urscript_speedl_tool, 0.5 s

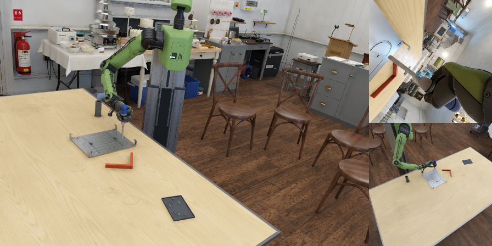R -225 735 1607, -5 2 -100, 100 4 -5, 7, tips 18 38 122, 23 61 125, 6 59 123, -10 43 55. Base. Camera 1657, 6 40 91, 99 -15 0

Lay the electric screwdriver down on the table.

speedl(in_tool([0.000, 0.002, -0.002, -0.01, 0.00, 0.00]), a=5)
rq_move(255)
set_thumb([0.000, 0.000, 0.000])
set_index([0.002, 0.002, 0.000])
set_middle([0.000, 0.000, 0.000])
set_ring([0.000, 0.000, 0.000])
set_base([0.000, 0.000, 0.000])
